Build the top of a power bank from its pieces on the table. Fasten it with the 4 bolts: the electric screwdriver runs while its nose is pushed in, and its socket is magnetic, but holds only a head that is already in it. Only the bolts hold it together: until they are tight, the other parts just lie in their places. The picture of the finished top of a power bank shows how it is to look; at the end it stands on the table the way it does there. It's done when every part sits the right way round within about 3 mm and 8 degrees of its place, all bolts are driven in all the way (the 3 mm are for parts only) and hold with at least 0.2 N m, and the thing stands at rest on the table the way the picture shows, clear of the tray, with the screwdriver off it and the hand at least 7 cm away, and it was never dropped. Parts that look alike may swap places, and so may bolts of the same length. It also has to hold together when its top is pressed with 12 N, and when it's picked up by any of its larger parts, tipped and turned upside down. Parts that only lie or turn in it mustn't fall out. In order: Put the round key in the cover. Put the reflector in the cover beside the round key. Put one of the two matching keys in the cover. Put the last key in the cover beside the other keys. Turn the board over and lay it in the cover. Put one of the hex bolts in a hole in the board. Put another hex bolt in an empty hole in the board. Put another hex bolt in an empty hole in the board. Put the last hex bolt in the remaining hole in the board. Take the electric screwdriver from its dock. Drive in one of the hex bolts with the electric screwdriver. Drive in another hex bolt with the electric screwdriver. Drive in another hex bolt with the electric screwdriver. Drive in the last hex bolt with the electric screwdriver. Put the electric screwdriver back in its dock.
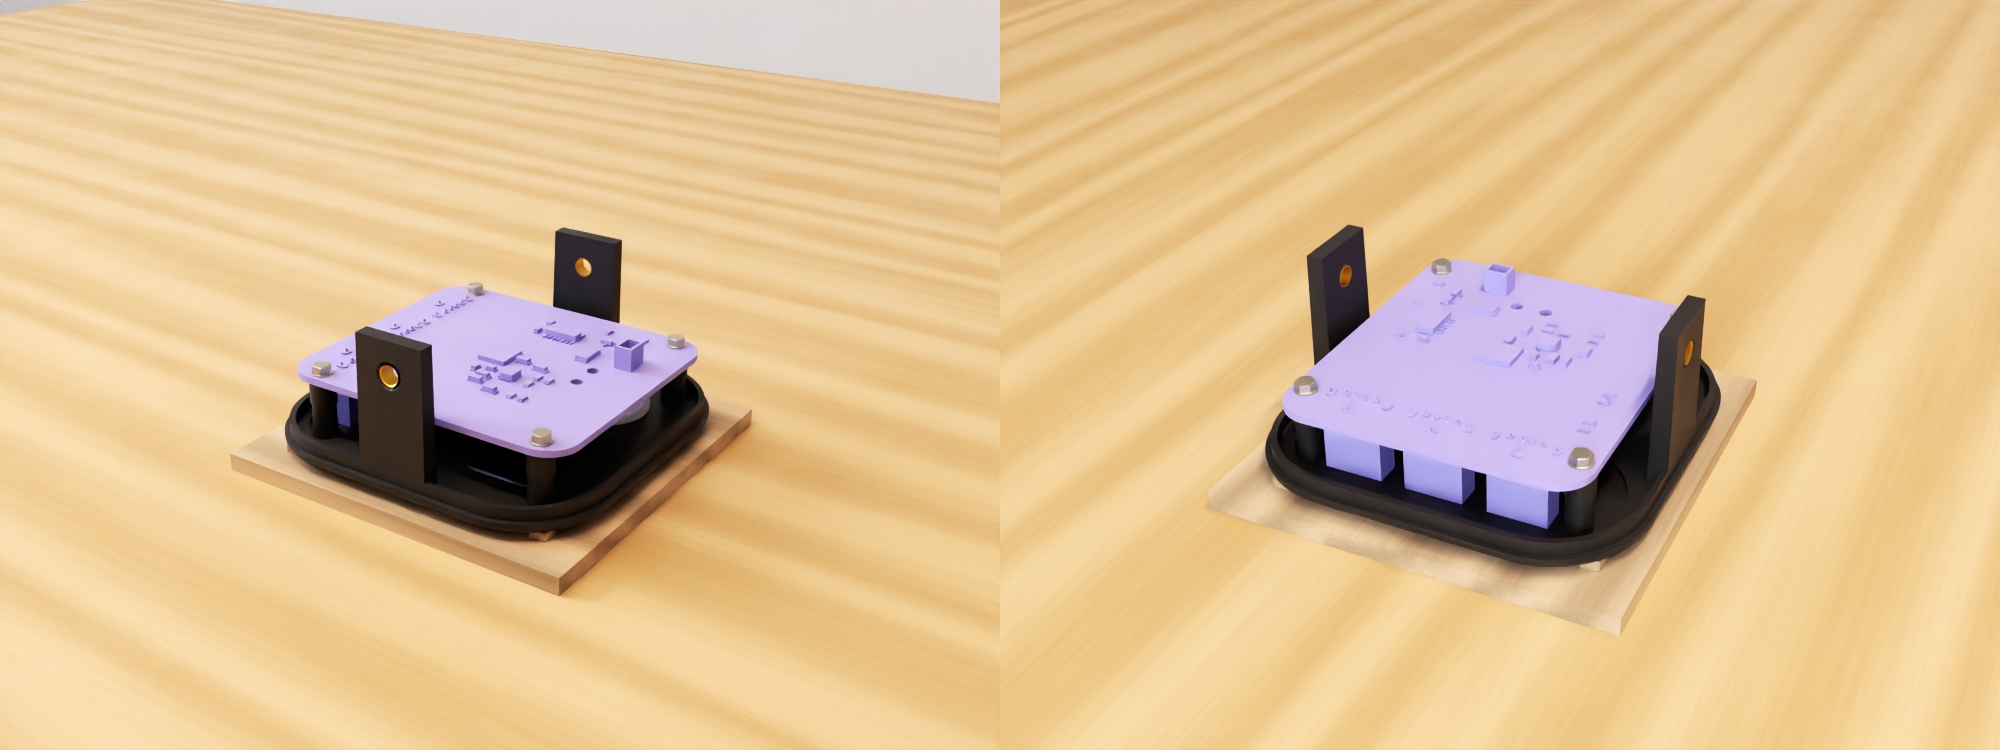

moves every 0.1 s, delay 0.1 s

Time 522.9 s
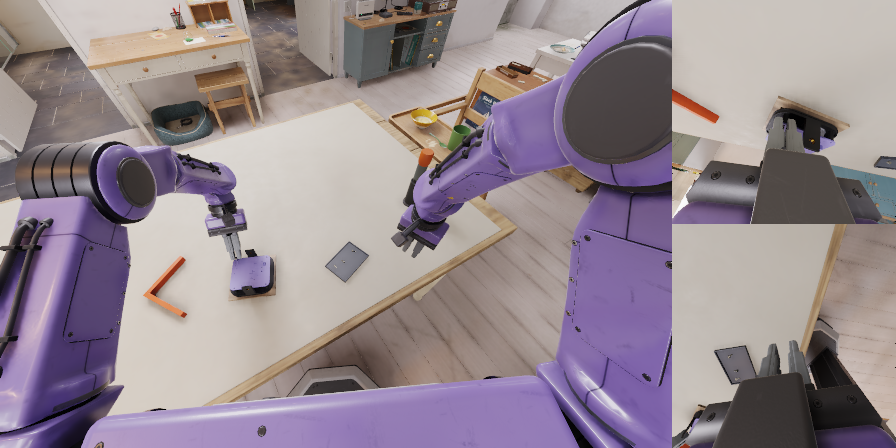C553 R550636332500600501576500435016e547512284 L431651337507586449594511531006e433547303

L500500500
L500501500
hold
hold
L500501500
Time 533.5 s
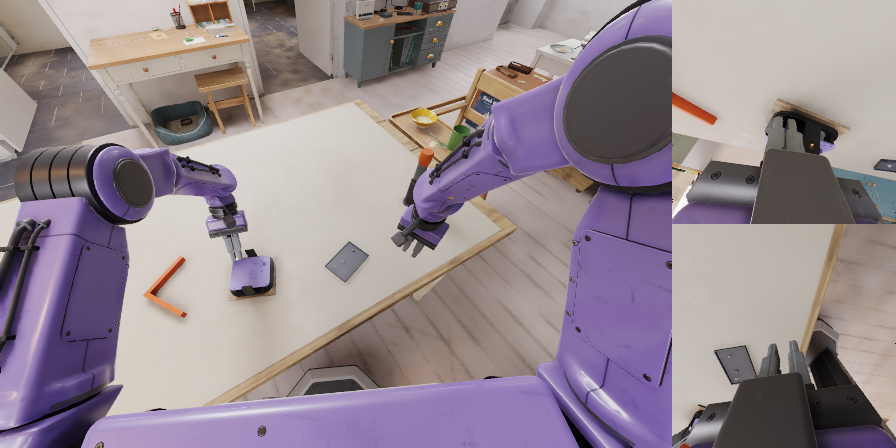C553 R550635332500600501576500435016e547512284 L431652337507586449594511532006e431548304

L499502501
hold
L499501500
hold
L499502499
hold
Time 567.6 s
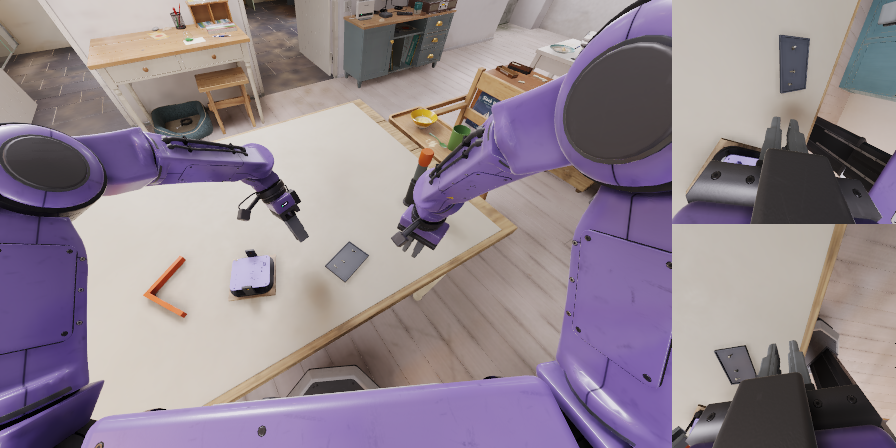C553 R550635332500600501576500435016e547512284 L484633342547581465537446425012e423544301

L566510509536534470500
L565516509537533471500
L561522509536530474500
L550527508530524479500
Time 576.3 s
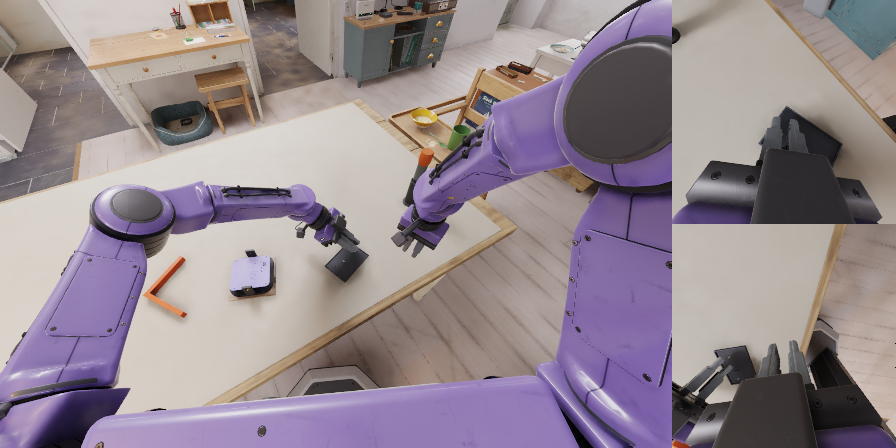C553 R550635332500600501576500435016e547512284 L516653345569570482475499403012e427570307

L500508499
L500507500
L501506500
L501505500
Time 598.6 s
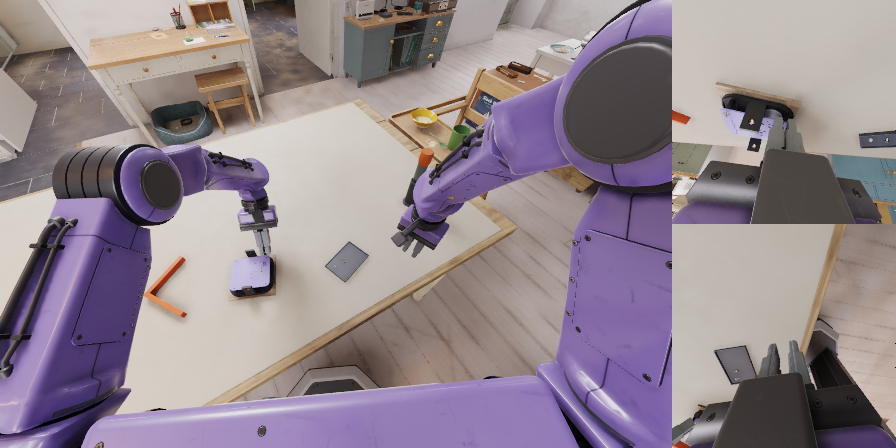C553 R550635332500600501576500435016e547512284 L452650339506586450598503517006e440548304

L500503500
hold
hold
hold
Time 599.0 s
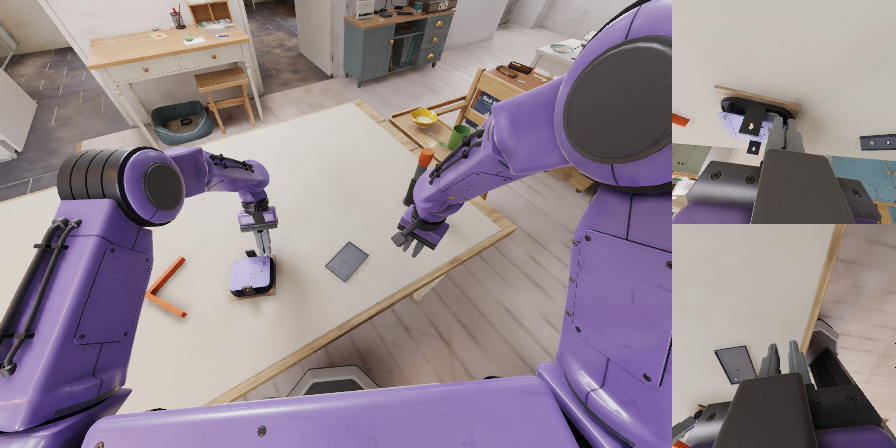C553 R550635332500600501576500435016e547512284 L452651339506586450598503517006e440549304

L500501500
hold
L500502500
hold
hold
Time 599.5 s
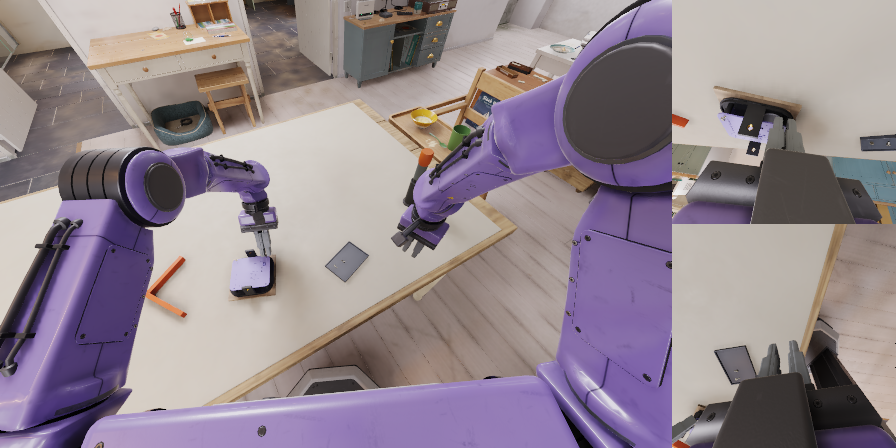C553 R550635332500600501576500435016e547512284 L452652339506586450598503517006e440550304

L500501500
hold
L500501500
L500501500
hold
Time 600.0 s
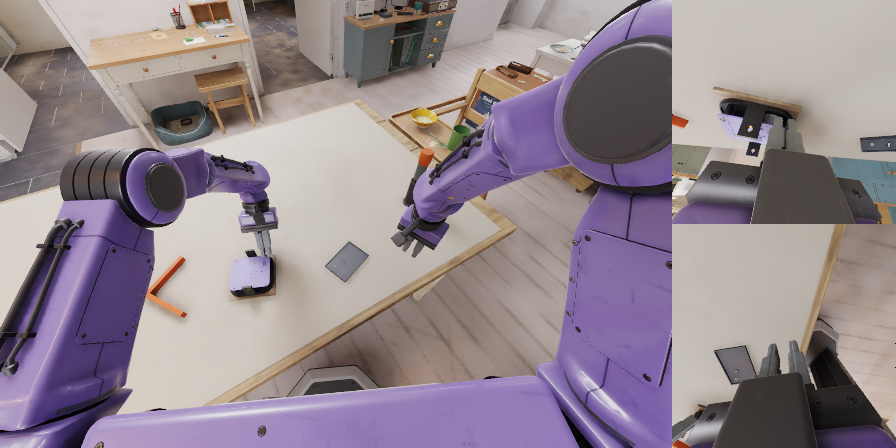C553 R550635332500600501576500435016e547512284 L452652339506586450598503517006e440550305

L500501500
hold
hold
hold
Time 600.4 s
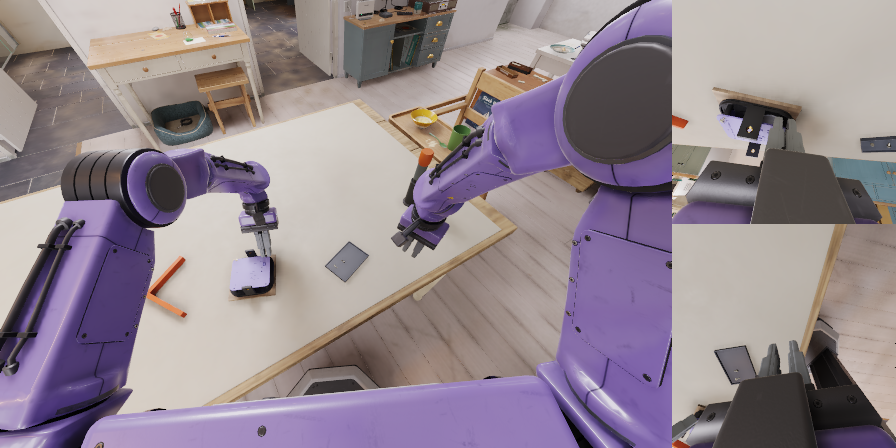C553 R550635332500600501576500435016e547512284 L452652339506586450598503517006e440550305

hold
hold
hold
hold
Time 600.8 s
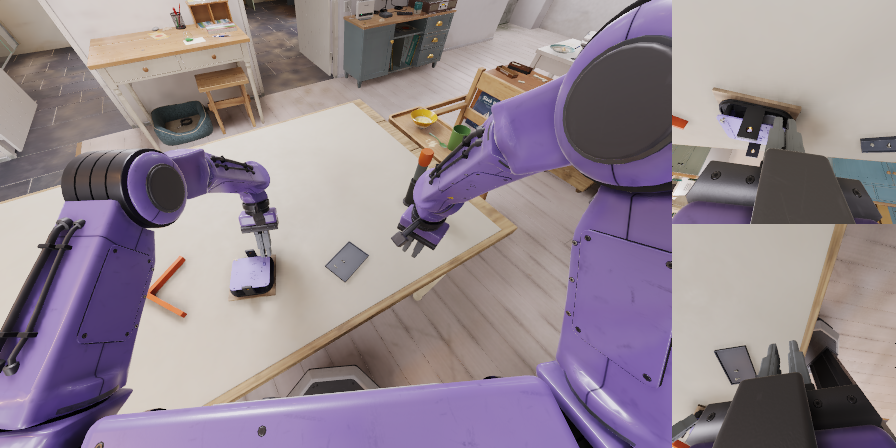C553 R550635332500600501576500435016e547512284 L452652339506586450598503517006e440550305

hold
hold
hold
hold
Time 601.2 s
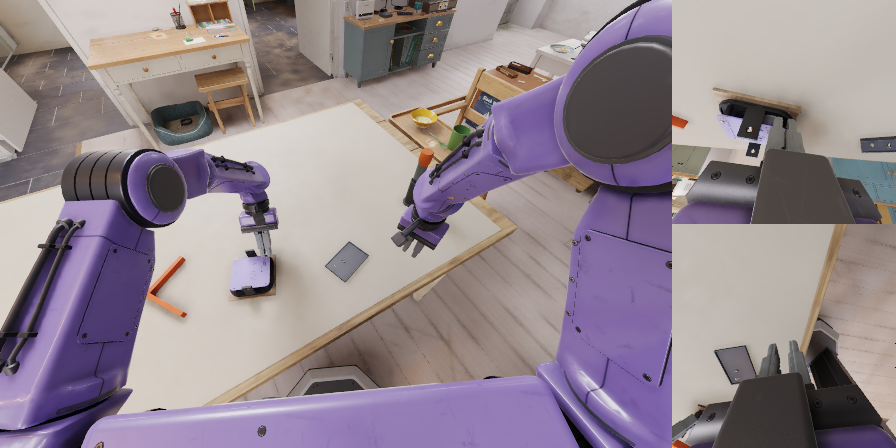C553 R550635332500600501576500435016e547512284 L452652339506586450598503517006e440550305

hold
hold
hold
hold
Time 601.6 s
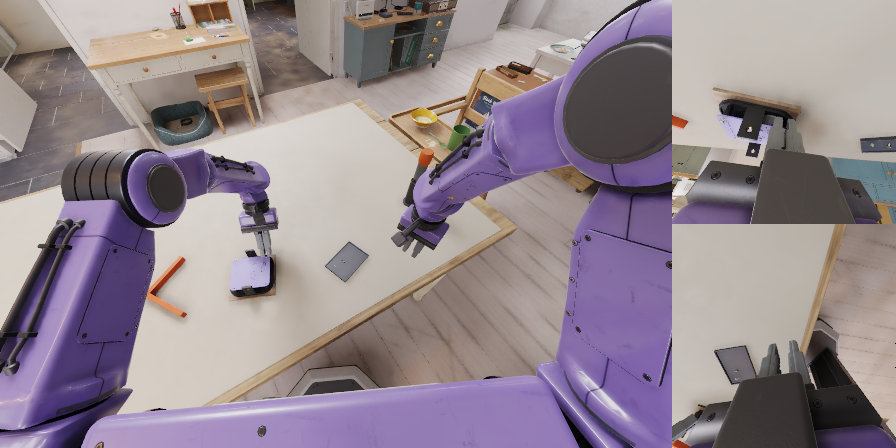C553 R550635332500600501576500435016e547512284 L452652339506586450598503517006e440550305

hold
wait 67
L500500499500500500514
L500500499500500500506
hold
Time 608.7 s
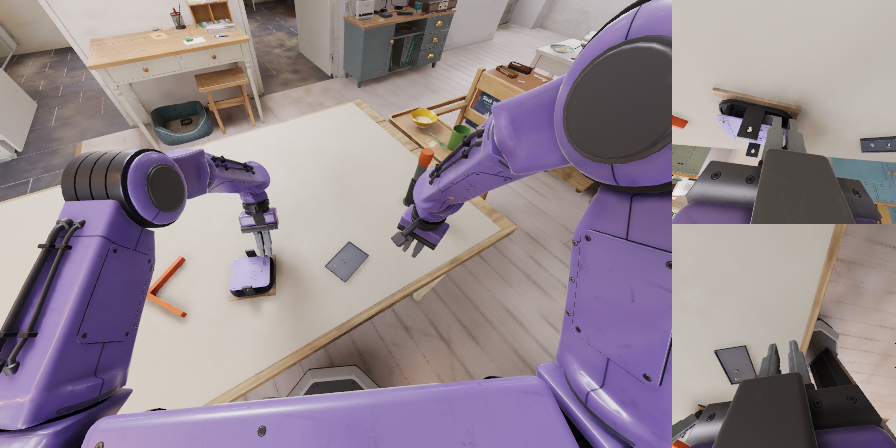C553 R550635332500600501576500435016e547512284 L452652339506586450598503517020e440550305

hold
hold
hold
hold
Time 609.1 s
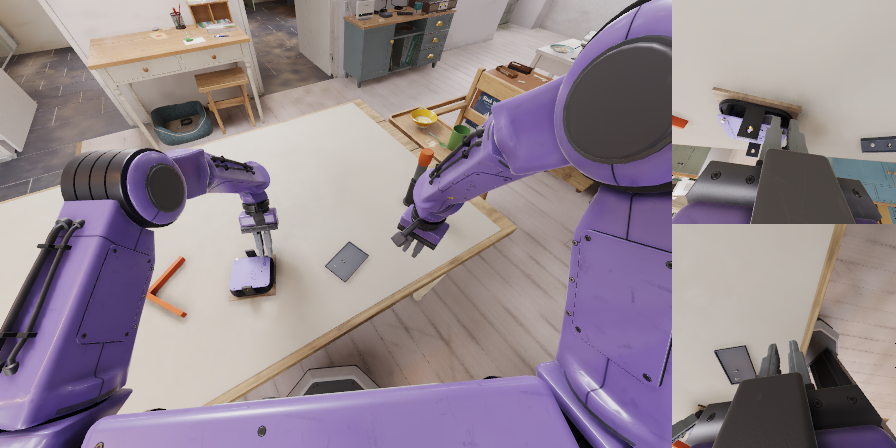C553 R550635332500600501576500435016e547512284 L452652339506586450598503517012e440550305

hold
hold
hold
hold
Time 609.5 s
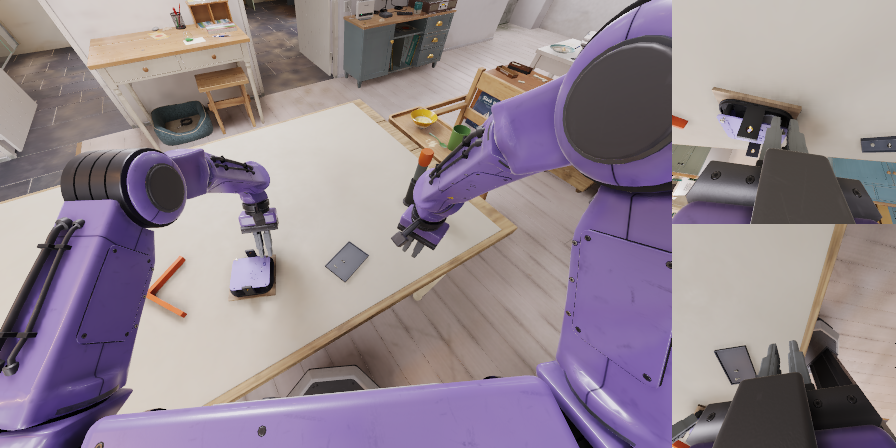C553 R550635332500600501576500435016e547512284 L452652339506586450598503517012e440550305

hold
hold
hold
hold
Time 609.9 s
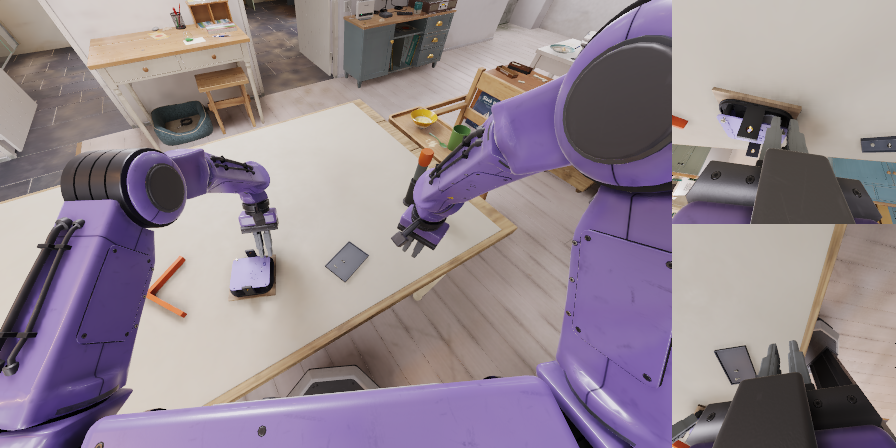C553 R550635332500600501576500435016e547512284 L452652339506586450598503517012e440550305

hold
hold
hold
hold
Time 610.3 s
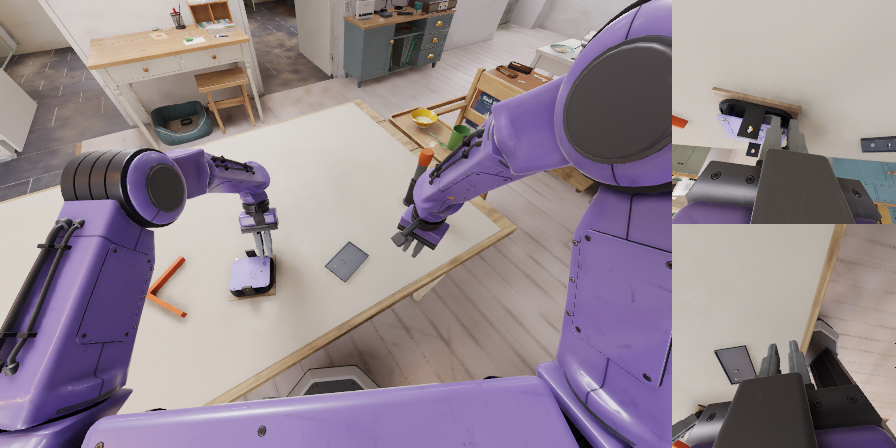C553 R550635332500600501576500435016e547512284 L452652339506586450598503517012e440550305

hold
hold
hold
hold
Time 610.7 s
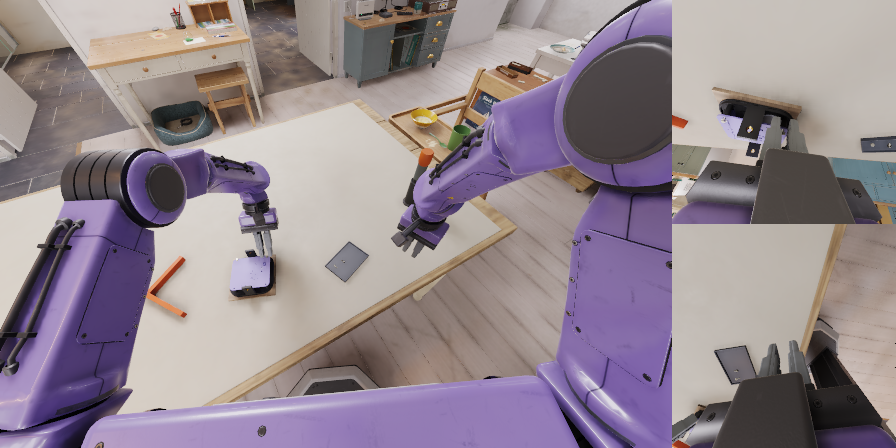C553 R550635332500600501576500435016e547512284 L452652339506586450598503517012e440550305

hold
hold
hold
hold
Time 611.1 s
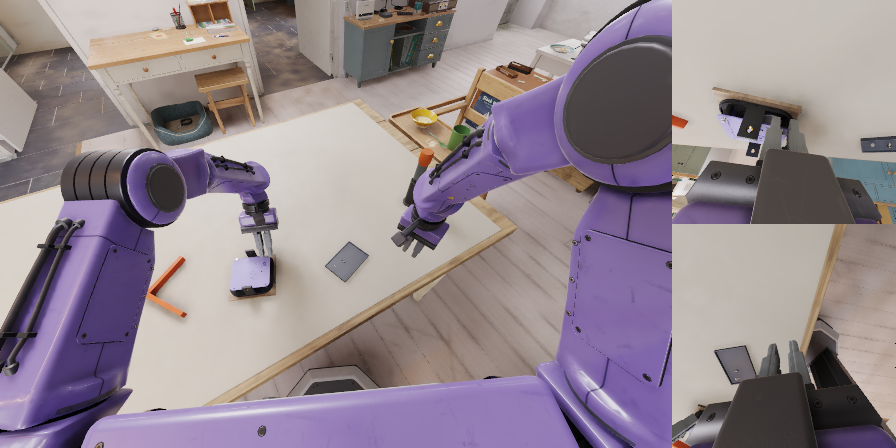C553 R550635332500600501576500435016e547512284 L452652339506586450598503517012e440550305

hold
hold
hold
hold
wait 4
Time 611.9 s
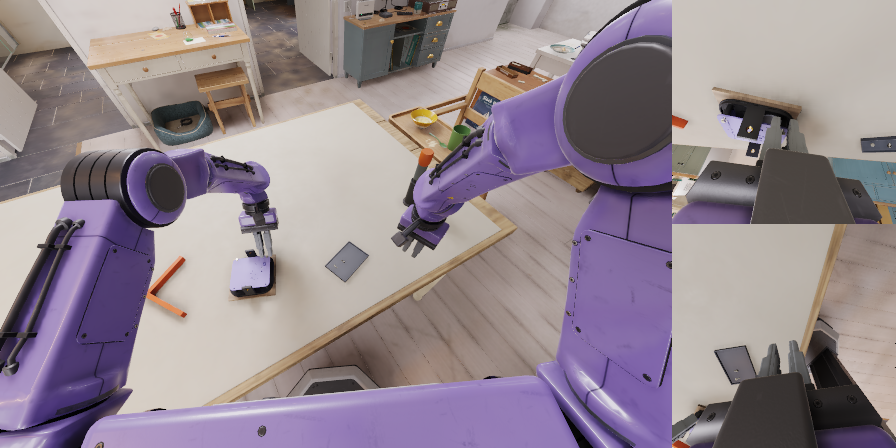C553 R550635332500600501576500435016e547512284 L452652339506586450598503517012e440550305

hold
hold
hold
hold
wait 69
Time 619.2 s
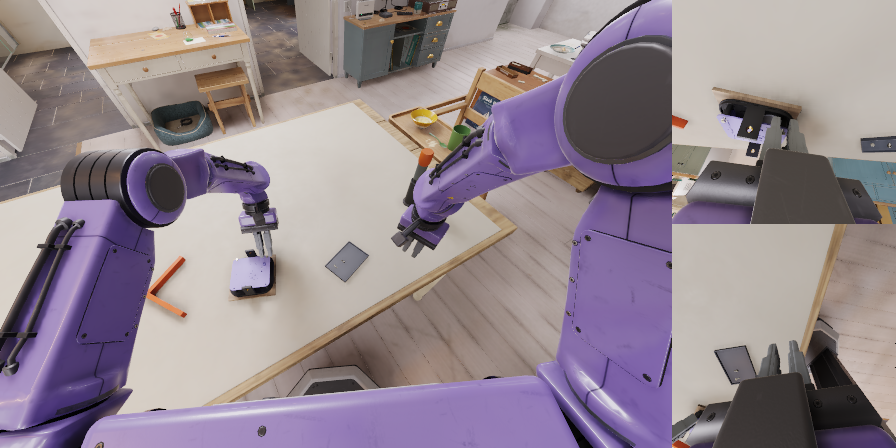C553 R550635332500600501576500435016e547512284 L452652339506586450598503517012e440550305

hold
hold
hold
hold
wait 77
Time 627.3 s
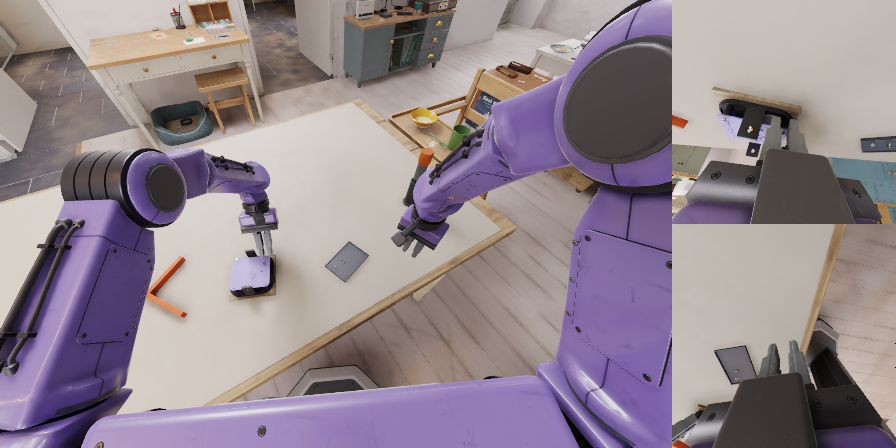C553 R550635332500600501576500435016e547512284 L452652339506586450598503517012e440550305

hold
hold
hold
hold
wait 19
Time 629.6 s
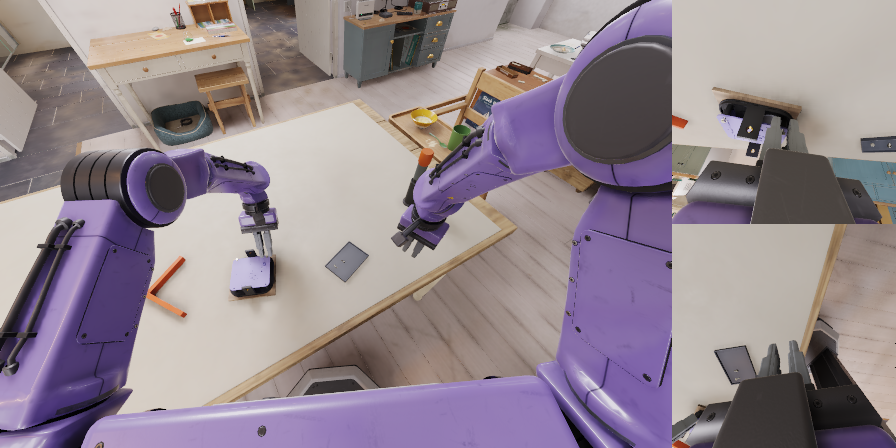C553 R550635332500600501576500435016e547512284 L452652339506586450598503517012e440550305

hold
hold
hold
hold
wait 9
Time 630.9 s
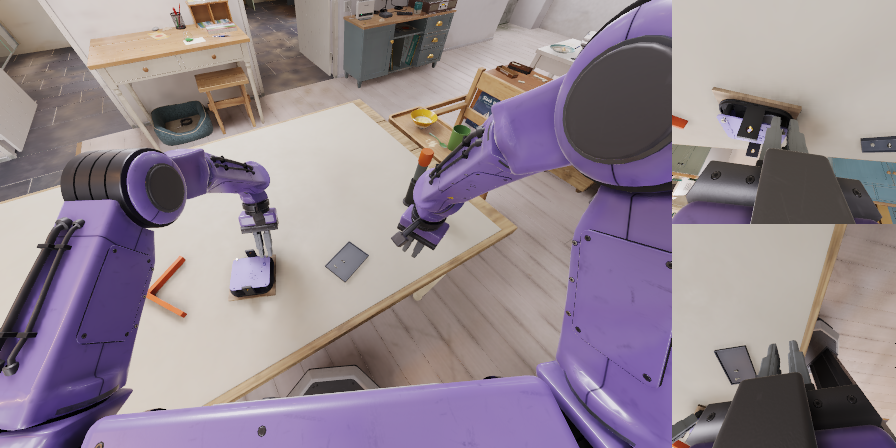C553 R550635332500600501576500435016e547512284 L452652339506586450598503517012e440550305

hold
hold
hold
hold
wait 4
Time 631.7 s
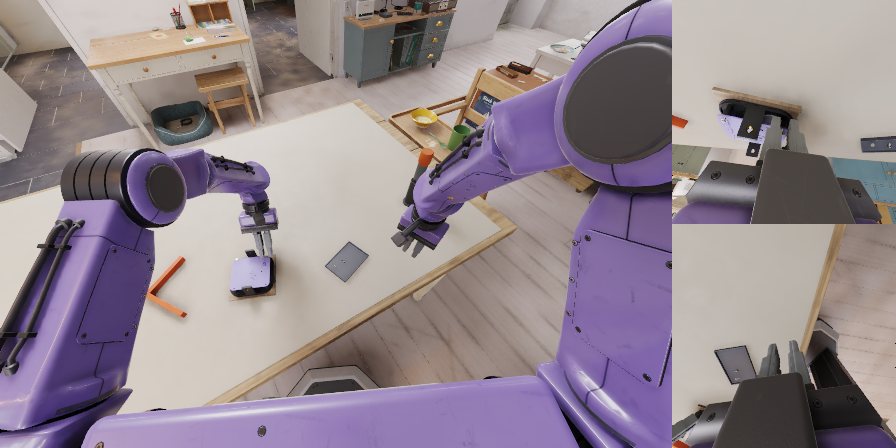C553 R550635332500600501576500435016e547512284 L452652339506586450598503517012e440550305

hold
hold
hold
hold
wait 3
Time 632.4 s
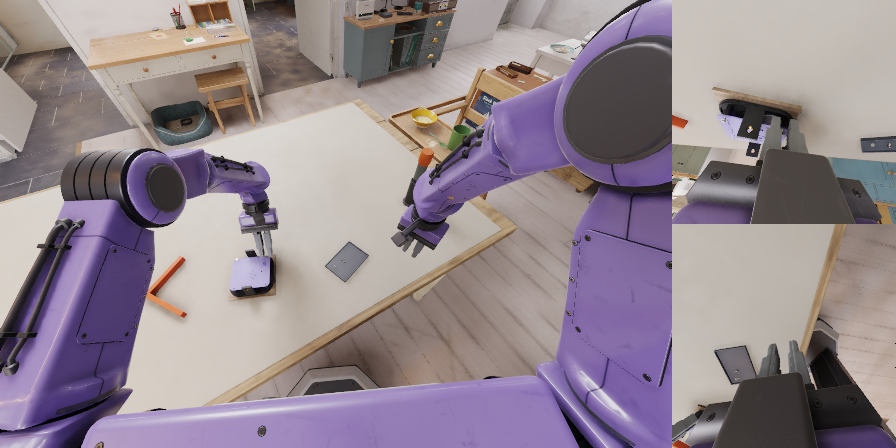C553 R550635332500600501576500435016e547512284 L452652339506586450598503517012e440550305

hold
hold
hold
hold
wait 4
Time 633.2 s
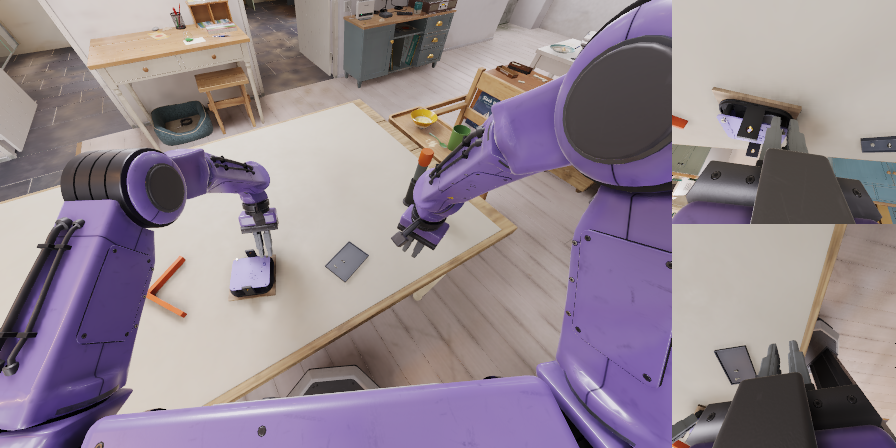C553 R550635332500600501576500435016e547512284 L452652339506586450598503517012e440550305

hold
hold
hold
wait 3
R498500500501497501500 L500496500
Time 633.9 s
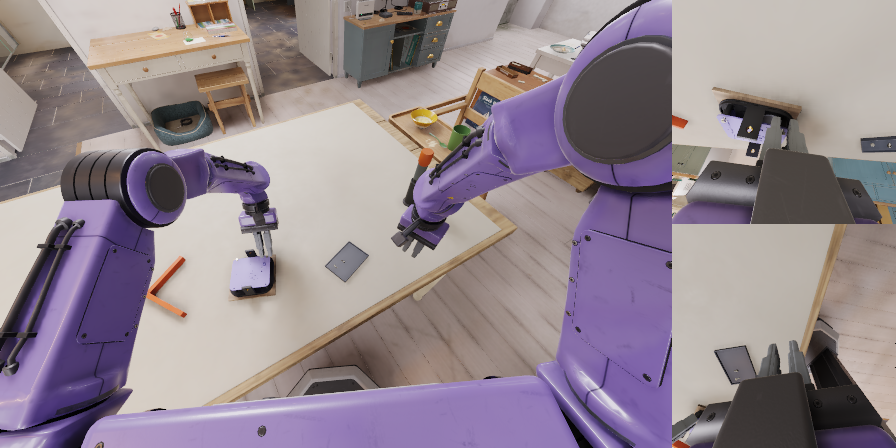C553 R550635332500600501576500435016e547512284 L452652339506586450598503517012e440550305

R493501501502493503500 L500489500
R486503502505485505503 L498479500
R477505504509476508500 L494468500501501499500
R469507504513467511495 L484462499503503498500
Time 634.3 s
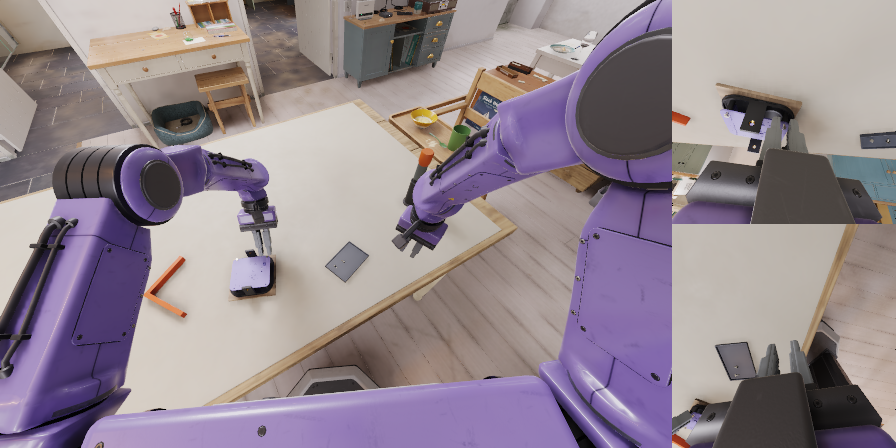C553 R547636332496600504583506444019e551511284 L451648339506586450599503517012e440546303

R463507505517460512500 L471459497506507497500e480461482
R459507504520457512500 L457464495509510496500
R456506504523455511500 L445471493511513495500
R454506504526455509500 L437481491512516495500
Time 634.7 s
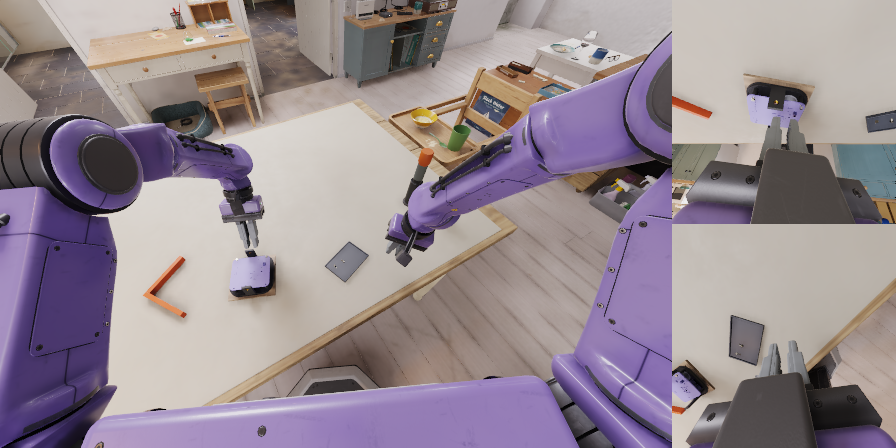C553 R537638334482597515595521478014e560512286 L443638339506589455599499511012e435538300

R454505504528456508500 L432490491513517495500
R455505505530457507503 L431496491513518495500
R455505505532458505500 L430498491513518496500
R455504504534460504494 L430498491513518496500
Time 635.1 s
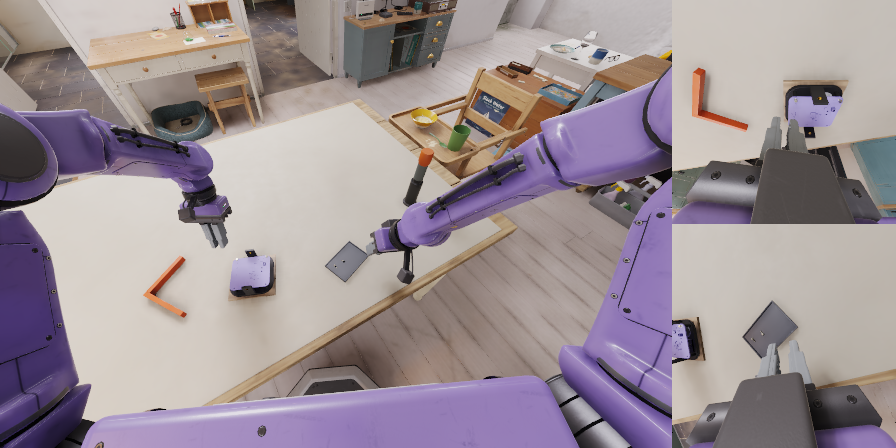C553 R523640335463587531590526535017e573518292 L420634336504594467599492491012e421528291

R456503503535462502500 L429498490513519497500
R459505501533467501500 L428499490513519497500
R466510501528473500500 L427501490513519498500
R475516500521481500500 L427501490513519499500
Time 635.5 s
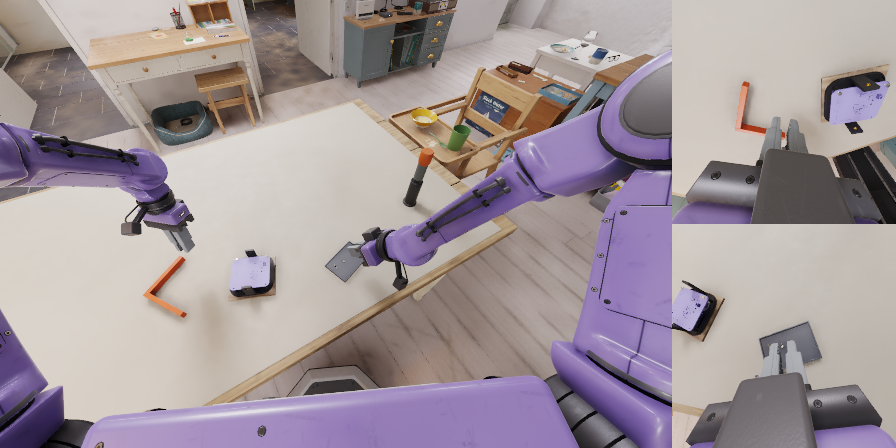C553 R511642337448574542570509571011e571525299 L399634333503598480595491471012e408525283

R485521500 L427498490513519500500
R492519499 L431495491513518501500
R497513500 L436493491512517501500e461505463
L446492492510514501500
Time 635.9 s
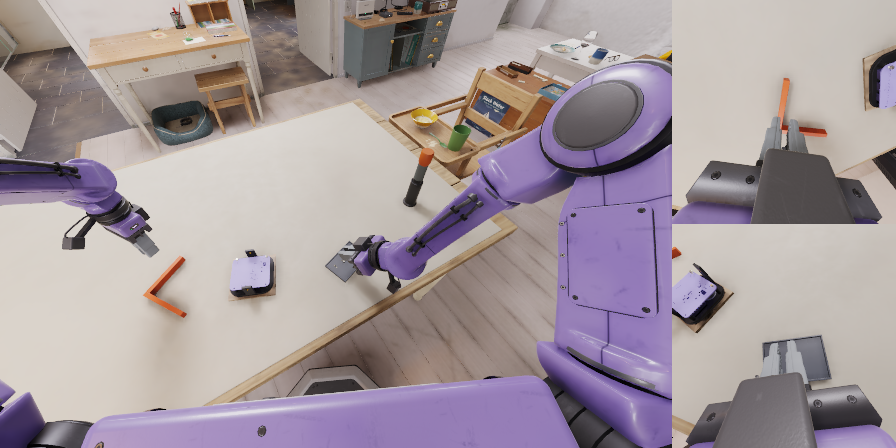C553 R507647337444570545563501577011e567530303 L381633331501600491589495454012e398525275

L457494494508511501500
L470496496505508501500
R501501500
hold
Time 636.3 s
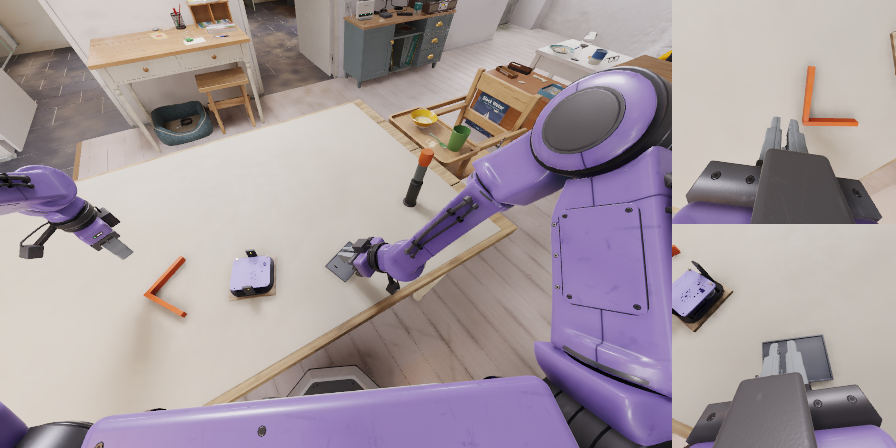C553 R507648337444570545563500578011e566531304 L367632329500600499583499444012e389528266

hold
hold
hold
hold
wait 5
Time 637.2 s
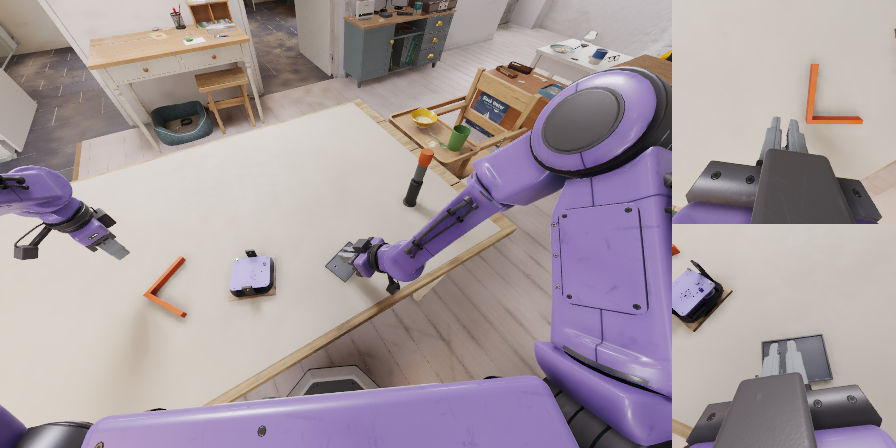C553 R507648337444570545563501577011e566532304 L366632329500600499582500443012e388528266

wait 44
R499502500
R499504501
R498506501
R498507502500501500500
R498507501
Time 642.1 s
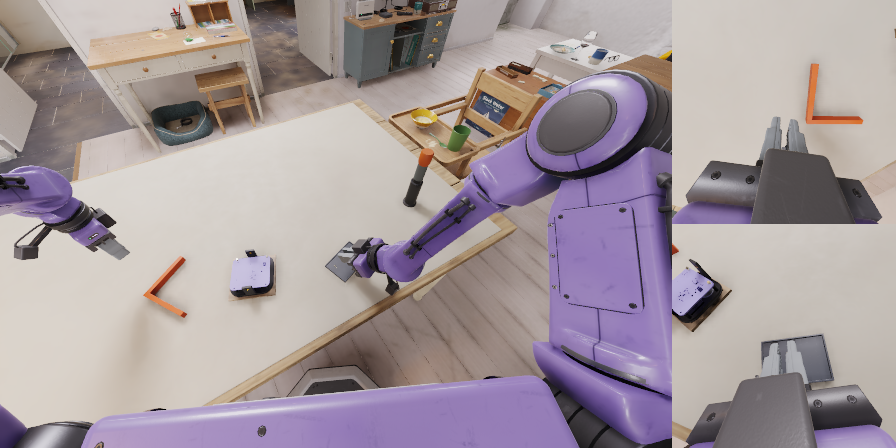C553 R507650337444570545563501577011e565533305 L366632329500600499582500443012e388528266

R499507501
R499507501500501500500
R500508501
R500508502500502500500
